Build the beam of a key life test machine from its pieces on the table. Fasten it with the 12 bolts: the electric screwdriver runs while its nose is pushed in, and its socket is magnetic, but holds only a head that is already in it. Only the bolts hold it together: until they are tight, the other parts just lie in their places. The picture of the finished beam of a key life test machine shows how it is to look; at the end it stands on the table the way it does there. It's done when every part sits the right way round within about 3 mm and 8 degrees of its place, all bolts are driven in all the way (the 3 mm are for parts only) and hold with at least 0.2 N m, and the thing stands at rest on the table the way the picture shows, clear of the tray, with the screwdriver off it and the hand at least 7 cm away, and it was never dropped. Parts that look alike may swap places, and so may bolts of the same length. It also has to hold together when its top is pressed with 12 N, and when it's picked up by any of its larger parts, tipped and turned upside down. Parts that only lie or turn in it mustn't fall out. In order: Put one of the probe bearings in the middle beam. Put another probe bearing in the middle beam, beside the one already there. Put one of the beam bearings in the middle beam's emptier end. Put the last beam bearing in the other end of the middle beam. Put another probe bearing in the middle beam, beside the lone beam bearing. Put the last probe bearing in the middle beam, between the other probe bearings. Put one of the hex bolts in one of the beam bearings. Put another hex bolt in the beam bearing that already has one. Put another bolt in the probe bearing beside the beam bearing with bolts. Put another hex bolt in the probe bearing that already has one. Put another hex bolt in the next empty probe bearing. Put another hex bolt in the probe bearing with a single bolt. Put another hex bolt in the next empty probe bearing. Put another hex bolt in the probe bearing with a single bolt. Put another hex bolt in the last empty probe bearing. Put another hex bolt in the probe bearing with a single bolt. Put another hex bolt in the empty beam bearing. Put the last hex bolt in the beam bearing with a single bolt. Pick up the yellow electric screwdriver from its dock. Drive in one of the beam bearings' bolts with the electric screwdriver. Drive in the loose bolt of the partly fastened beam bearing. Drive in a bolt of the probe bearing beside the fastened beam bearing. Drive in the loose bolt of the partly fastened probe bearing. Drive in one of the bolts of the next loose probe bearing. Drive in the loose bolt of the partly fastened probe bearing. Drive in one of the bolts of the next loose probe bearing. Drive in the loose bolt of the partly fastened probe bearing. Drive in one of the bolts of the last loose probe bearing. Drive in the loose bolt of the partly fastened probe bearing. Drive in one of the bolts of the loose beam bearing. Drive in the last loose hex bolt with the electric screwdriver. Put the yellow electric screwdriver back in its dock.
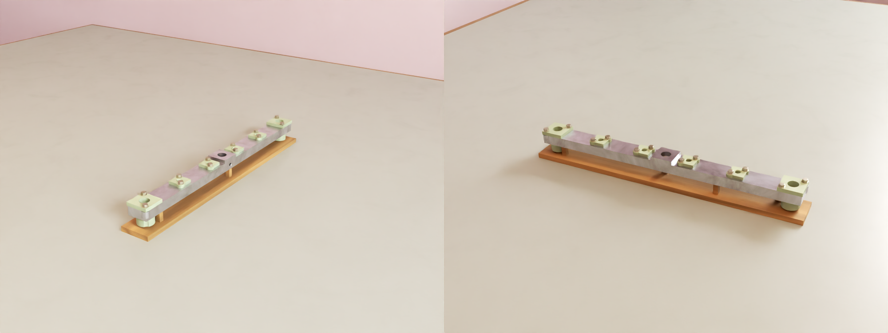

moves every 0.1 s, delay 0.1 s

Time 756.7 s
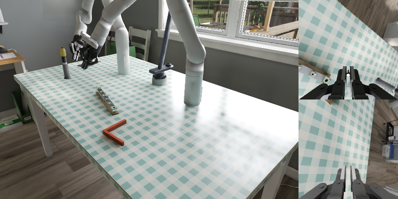C526 R378603618489575435456438435008e421473658 L416597543452588504422455543006e517478535

R507500549510492503500 L537517473488522490500
R507499549510492503500 L535519472489522490500
R507500549510492503500 L534522473490522490500
R506500549509492503500 L532525476491522490500
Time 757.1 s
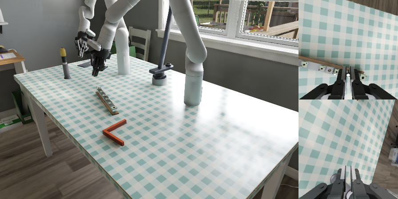C526 R381603639491583445468445423008e427472661 L431604531466594501436475573005e518477527

R506501550509492503500 L530528478491522490500
R505501551510492503500 L527531480492522491500
R505502551510492502500 L522532483494521491500
R504502550509491502500 L517531485495517492500
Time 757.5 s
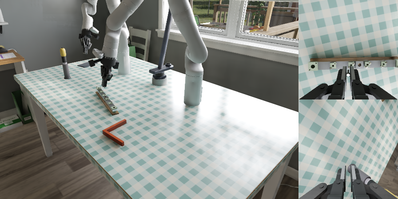C526 R384603657492588453478453415008e427472663 L442615523477597499458491590005e515479522

R503503550509491502500 L510527491496513494500
R502504550509492502500 L506522495497509496500
R501504550509492502500 L502514498499505498500
R500505550509491501500 L500507500
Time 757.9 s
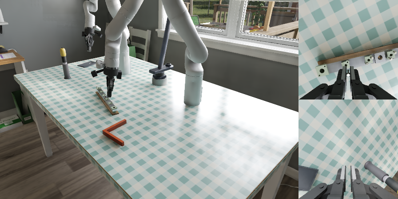C526 R385604681494594465492465407008e423473667 L448627518486599497478500597005e505485518

R499507550509491501500 L500502500
R498511549509491501500
R496514549509492501500e482509517 L500500500
R493517545509492500500
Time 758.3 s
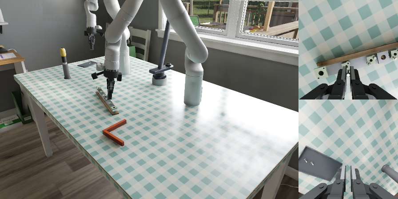C526 R385608702496597476505477403008e415476673 L448628519487599497478500598005e505485518

R489520540509491500500
R485524532509491500500
R479528524509491500500
R476530514509491500500
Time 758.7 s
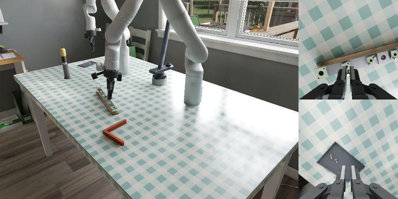C526 R381615716498599487516487402008e407480678 L448628519487599497478500598005e505485518

R476532504508492500500 L500500500500501500500
R480530498507494500500
R484526494505495500500
R488519494504496500500
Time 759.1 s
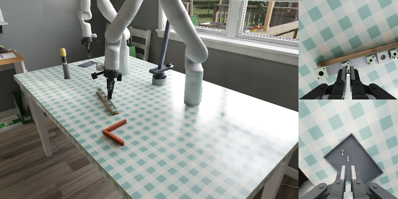C526 R371630720500600498528498404008e393489679 L448628519487599497479500598005e505485518

R494513496
R498507498
hold
hold
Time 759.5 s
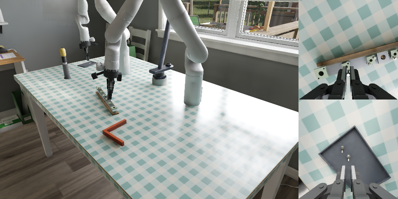C526 R368635718500600501531500405008e390491679 L448628519486599497479500598005e505485518

hold
hold
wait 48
R500503500 L498502500
R501507501500501501500 L496504499500500501500
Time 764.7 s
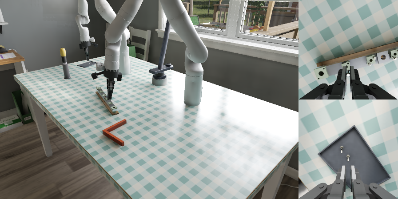C526 R368635718500600501531501405008e390491679 L447629519486599497479500598005e505485518

R503510501 L494506499
R502510502500501500500 L494506499500500502500
R501508500 L496506499
R500507500 L499504500
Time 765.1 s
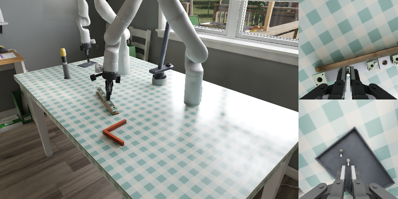C526 R369639719500600500529500404008e388493681 L445631518485599497479499598005e502487517

R500506500 L500502500
R500505500 L501501501500500499500
R500504500 L501501501500500498500
R500503500 L501501501501500497500
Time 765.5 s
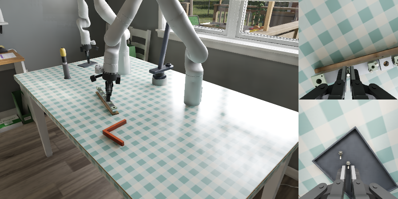C526 R369641719500600500529500404008e387494682 L446632518486599497479500598005e502488517

L500501500502500494500
L500501499502500491500
L498502499502500488500
L497502499503500487500
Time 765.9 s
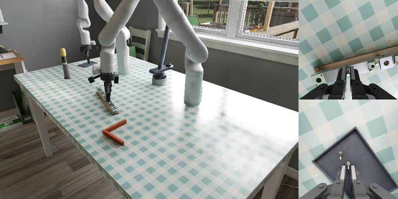C526 R369641719500600500529500404008e387494683 L445632518497600500479500598006e497491515

L497502499503500489500
L498501499502500492500
hold
hold
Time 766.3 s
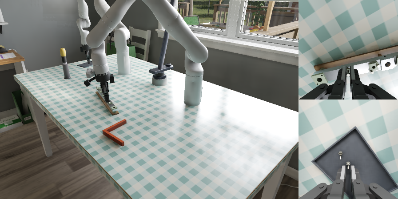C526 R369641719500600500529501404008e387494683 L445632518510599503479499598005e492496512

L500501500500500500500
hold
L500500500
R500502500500500500495
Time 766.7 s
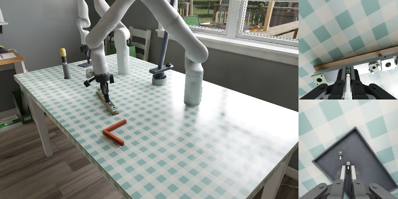C526 R369641719500600500529500404008e387494683 L445633518510599503479499598005e491497512

L500500500
L500501500
L500502500
L500503500
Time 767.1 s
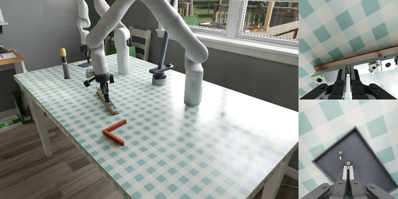C526 R369641719500600500529501404002e387494683 L444633518510599503479499598005e491497512

L500503500
hold
hold
hold
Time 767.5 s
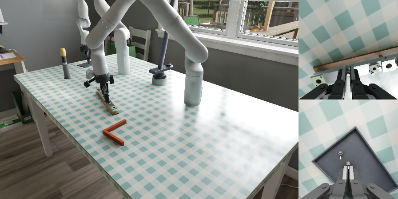C526 R369641719500600500529501404002e387494683 L444633518510599503479499598005e491497512

hold
hold
hold
hold
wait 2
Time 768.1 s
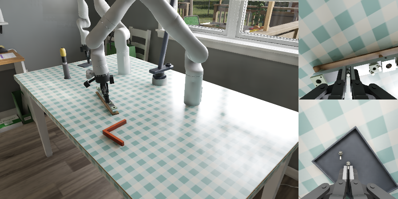C526 R369641719500600500529501404002e387494683 L444633518510599503479499598005e491497512

hold
hold
hold
hold
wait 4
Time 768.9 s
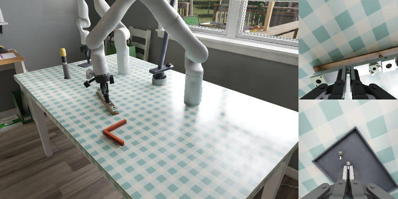C526 R369641719500600500529501404002e387494683 L444633518510599503479499598005e491497512

hold
hold
hold
hold
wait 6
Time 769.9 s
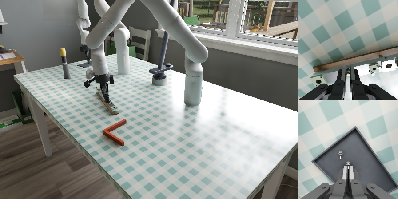C526 R369641719500600500529501404002e387494683 L444633518510599503479499598005e491497512

hold
hold
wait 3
L500501500500500500514
L500501500500500500509
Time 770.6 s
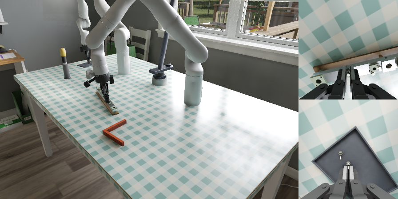C526 R369641719500600500529501404002e387494683 L444633518510599503479499598005e491497512

hold
hold
L500500500
R500500500 L500498500
R500496499 L500495500
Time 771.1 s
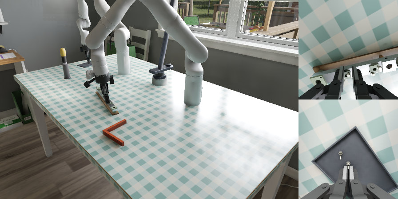C526 R369641719500600500529501404002e387494683 L444634518510599503479499598015e491497512

R501489497499501500500 L499490501500498501500
R501481494498502500500 L499485502500495502500
R502474486496503499500e516485489 L498479504499492504500
R502470477494503498500 L496475507499488507500
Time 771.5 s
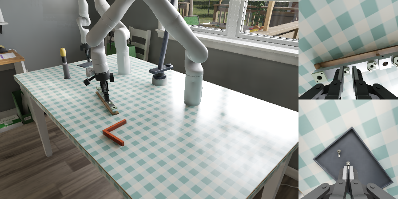C526 R370636717499600498527498404002e392489679 L444629518508600503474499597015e495493514

R502470468492504498500 L494473511500484509500
R502473460491505498500 L494474514501481510500
R503477455491506497500 L491475518501480511500
R503480452491506497500 L489478520501479512500
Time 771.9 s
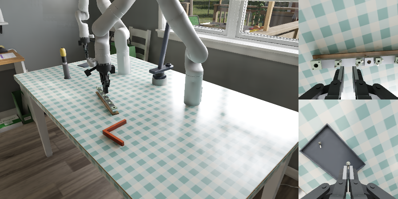C526 R370623702501599487521488403002e400483671 L441618524493600503452494587015e507484520

R504484450490506497500 L488481522503479512500
R504486449490506497500 L488482523504479512500
R506489448491505497500 L488483523505479512500
R506489447491505497500 L487484525505479512500
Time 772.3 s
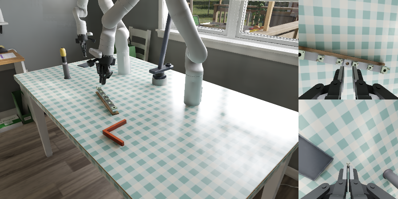C526 R372617681503597475511474404002e406479665 L436610533475597503430480568015e516478529

R506491446491505497500 L486486525506480512500
R504491447491506497500 L485487527507481513500
R505493445490506496500e508497494 L485488525508481513500
R504492445490505496500 L485489527510481513500
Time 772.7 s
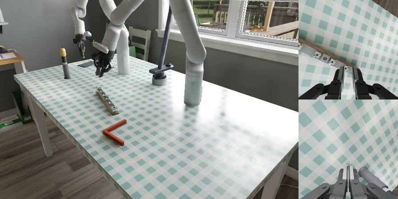C526 R375613659506592462502462407002e410477660 L430604544457590502418460542015e521476539

R504492446491505497500 L484489526510481512500
R504493447491505496500 L484491526511482512500
R504493447491505496500 L482493527512483513500
R504493447491505496500 L481495525512483513500
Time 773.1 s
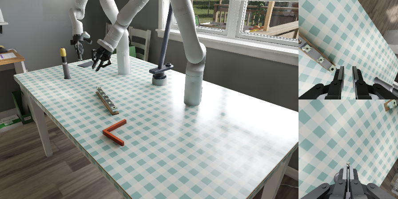C526 R376610639507587452494452412002e411476657 L424600554443582502419443515015e523476548

R505493448491505496500 L480494526513484513500
R505493447491505496500 L480495525513484513500
R506494446491505495500 L479497523514485513500
R505494446491505495500 L479499522515486513500
